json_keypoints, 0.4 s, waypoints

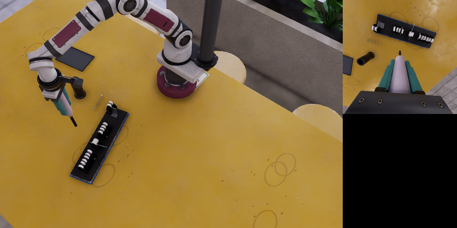R 434 -141 959, -1 -2 -100, 88 47 -2, 29. Camera 673 495 1875, -41 -32 -85, -62 79 0
{"arm": {"points": [435.6, -139.0, 1079.4, 412.2, -152.4, 959.9, 455.5, -129.7, 958.9]}}

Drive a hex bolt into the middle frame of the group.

{"arm": {"points": [492.4, -70.8, 1085.7, 482.8, -74.6, 965.7, 501.6, -67.8, 965.6]}}
